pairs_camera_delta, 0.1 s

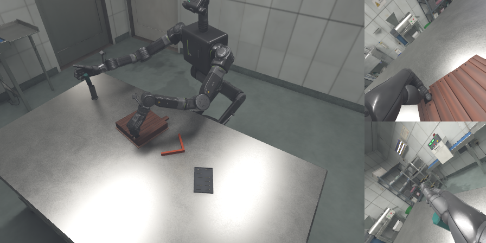R -644 -277 1541, -40 71 -58, -91 -25 32, 0, tips 64 96 80, 23 81 104, 5 84 111, -13 78 106, -32 68 91. L -266 68 1387, 0 73 68, 70 -48 52, 0, tips 12 -57 118, 20 -34 117, 6 -46 63, -10 -44 56, -21 -42 51. Base. Camera 1059, 1 -73 -68

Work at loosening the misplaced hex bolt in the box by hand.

R: position x=+0 y=+0 z=+0 thumb thumb_x=+0 thumb_y=+0 thumb_z=+0 index index_x=+0 index_y=-1 index_z=+0 middle middle_x=+0 middle_y=+0 middle_z=+0 ring ring_x=+0 ring_y=+0 ring_z=+0 little little_x=+0 little_y=-1 little_z=-1 | L: position x=+0 y=-11 z=-11 thumb thumb_x=+1 thumb_y=+7 thumb_z=+3 index index_x=-2 index_y=-9 index_z=+4 middle middle_x=+0 middle_y=+2 middle_z=-1 ring ring_x=+0 ring_y=+0 ring_z=+0 little little_x=+0 little_y=+0 little_z=+0 | base forward=+0 left=+0 turn_left=+0.0
